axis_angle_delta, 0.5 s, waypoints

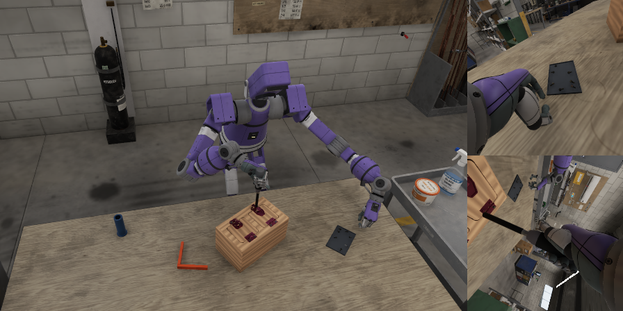R 575 -142 371, 94 -8 -33, 6 100 -7, 0, tips 65 96 78, 21 30 73, 5 27 62, -11 24 59. L 585 385 36, -12 -25 -96, -89 46 -1, 7, tips 17 -31 106, 18 -63 108, 6 -43 74, -10 -40 66. Base. Camera 1486 -541 1386, -73 22 -64, 26 96 3

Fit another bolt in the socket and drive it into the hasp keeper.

right position: 0.0 2.1 0.7; rotation: 0.11 0.06 -0.99 5.1; thumb: 0.0 -0.1 0.2; index: 0.0 -0.1 -0.5; middle: 0.0 0.3 -0.2; ring: 0.0 0.2 -0.5
left position: 0.0 0.0 0.0; rotation: 0.97 -0.20 -0.16 0.2; thumb: 0.0 0.0 0.0; index: 0.0 0.0 0.0; middle: 0.0 0.0 0.0; ring: 0.0 0.0 0.0
base: 0.0 0.0 0.0
